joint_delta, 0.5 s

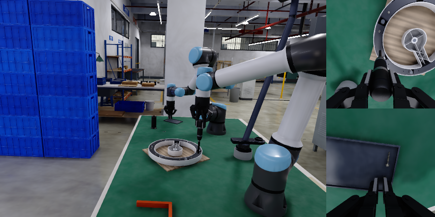R joints -56 13 128 140 90 62, 415 -717 35, 0 0 -100, 88 -48 0, 8. L joints 41 -10 120 110 89 -89, 270 59 212, 0 -1 -100, 77 -64 1, 29. Camera 462 1150 542, 1 -97 -23, -100 -2 3

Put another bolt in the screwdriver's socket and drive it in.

R496492514505500496501 L500501505506500500471
